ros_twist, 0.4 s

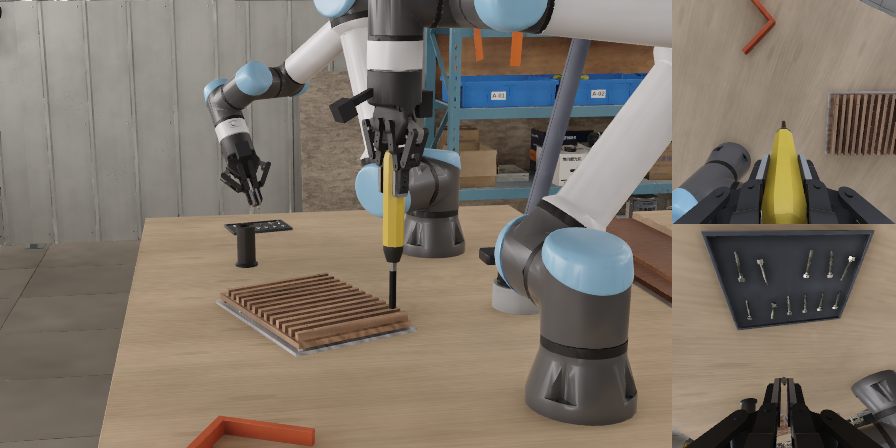R 443 -622 97, -25 49 -84, -96 -20 17, 6. L 301 301 303, 0 0 -100, 37 -93 0, 29. Camera 569 1569 539, -14 -96 -23, -99 15 0

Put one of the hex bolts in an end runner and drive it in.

right_twist: {linear: {x: -0.005, y: 0.226, z: 0.062}, angular: {x: -0.36, y: 0.29, z: -0.27}}
right_gripper: {position: 0.006}
left_twist: {linear: {x: 0.000, y: 0.000, z: 0.000}, angular: {x: 0.00, y: 0.00, z: 0.00}}
left_gripper: {position: 0.019}
